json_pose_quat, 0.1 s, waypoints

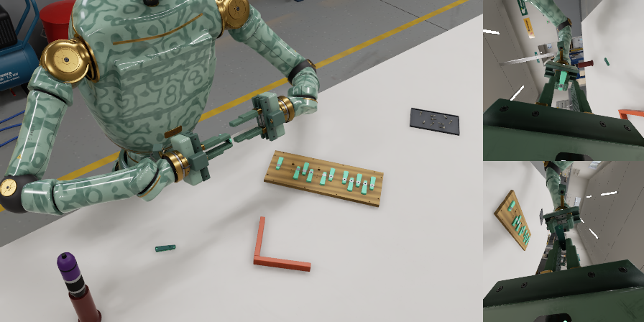R 456 -22 974, -1 100 -1, -40 0 92, 11. L 433 31 964, -3 -100 -1, 40 0 -92, 30. Base. Camera 1151 -513 1704, -58 45 -68, 61 79 1
{"right": {"position": [0.456, -0.022, 0.974], "rotation": [0.140, -0.146, 0.695, 0.690], "gripper": 0.011}, "left": {"position": [0.433, 0.031, 0.964], "rotation": [0.136, 0.156, 0.694, -0.690], "gripper": 0.030}, "base": [0.000, 0.000, 0.000]}

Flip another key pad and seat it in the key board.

{"right": {"position": [0.458, -0.013, 0.974], "rotation": [0.143, -0.145, 0.693, 0.691], "gripper": 0.009}, "left": {"position": [0.433, 0.032, 0.964], "rotation": [0.137, 0.158, 0.694, -0.689]}, "base": [0.000, -0.001, 0.000]}
